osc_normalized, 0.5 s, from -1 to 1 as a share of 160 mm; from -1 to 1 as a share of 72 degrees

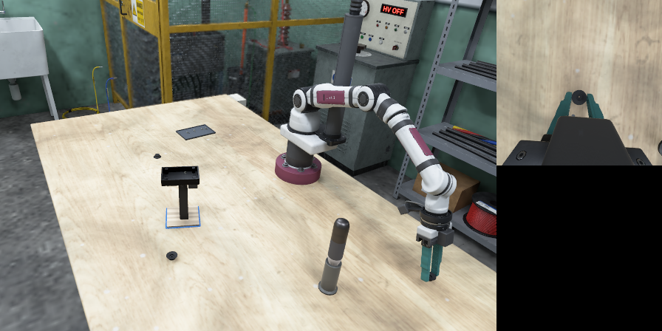R 48 594 42, 0 24 -97, 100 -2 0, 29. Camera 830 913 728, -48 -72 -50, -85 52 6

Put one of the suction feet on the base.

[0.405, -0.391, 0.264, -0.043, 0.013, -0.097, 0.35]
